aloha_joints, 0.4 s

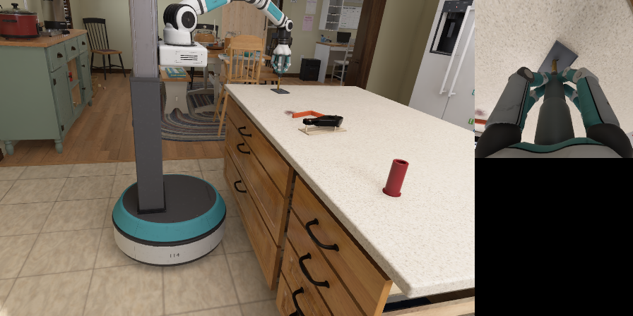R joints -28 59 58 -1 63 41, 682 328 890, 0 -1 -100, 97 -22 1, 24, tips 0 -20 146, 20 -6 145, 12 17 146, -11 16 146, -18 -6 145. Torso joints 680. Base. Camera -59 -1510 1184, 24 88 -41, 97 -24 6
[-0.488, 1.035, 1.010, -0.013, 1.098, 0.718, 0.15, 0.000, -0.020, 0.146, 0.020, -0.006, 0.145, 0.012, 0.017, 0.146, -0.011, 0.016, 0.146, -0.018, -0.006, 0.145, 0.680, 0.000, 0.000, 0.000]

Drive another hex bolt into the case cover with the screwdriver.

[-0.478, 1.098, 0.894, -0.003, 1.154, 1.235, 0.06, 0.001, 0.006, 0.129, -0.019, 0.012, 0.107, -0.012, -0.019, 0.111, 0.016, -0.016, 0.110, 0.018, 0.005, 0.116, 0.680, 0.000, 0.000, 0.000]
